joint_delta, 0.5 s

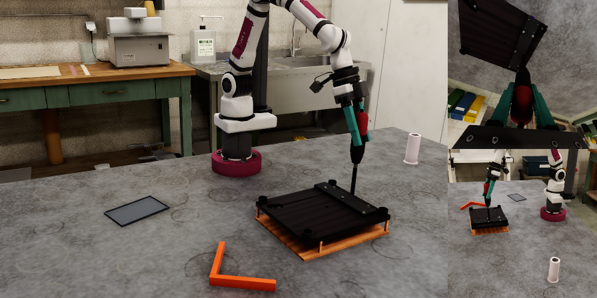R joints -15 17 105 -5 43 -24, 439 133 222, 34 15 -93, -40 92 0, 34. Camera 1182 -538 537, -87 36 -34, 38 92 0

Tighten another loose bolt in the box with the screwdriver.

R498505507502487506466
